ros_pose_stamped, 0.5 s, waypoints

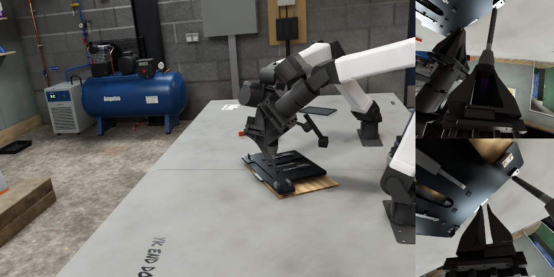R 391 86 75, 22 27 -94, 4 96 29, 11. L 380 167 162, 71 -29 -64, 38 92 0, 30. Camera 276 1222 540, 25 -91 -32, -97 -23 -10
right_pose: {position: {x: 0.3910, y: 0.0858, z: 0.0746}, orientation: {x: 0.038, y: 0.983, z: 0.142, w: 0.107}}
right_gripper: {position: 0.0109}
left_pose: {position: {x: 0.3802, y: 0.1671, z: 0.1617}, orientation: {x: 0.175, y: 0.888, z: -0.083, w: 0.417}}
left_gripper: {position: 0.0297}

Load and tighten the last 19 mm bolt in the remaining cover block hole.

right_pose: {position: {x: 0.3910, y: 0.0857, z: 0.0747}, orientation: {x: 0.038, y: 0.983, z: 0.141, w: 0.107}}
left_pose: {position: {x: 0.3802, y: 0.1672, z: 0.1616}, orientation: {x: 0.175, y: 0.888, z: -0.084, w: 0.417}}
left_gripper: {position: 0.0192}
